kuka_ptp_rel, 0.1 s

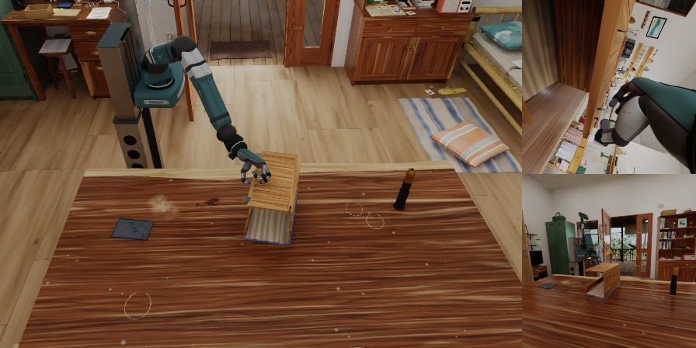R joints 51 53 87 -32 -69, 518 -615 225, -1 -89 -45, 99 -5 9, 17, tips 17 24 107, 17 70 108, 6 44 74. Torso joints 666. Base. Camera 535 -1672 1282, 0 73 -69, 100 0 1

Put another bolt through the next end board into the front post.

PTP_REL {A1 0.70, A2 -0.84, A3 0.65, A4 0.61, A5 1.24}
GRIP(18.4)
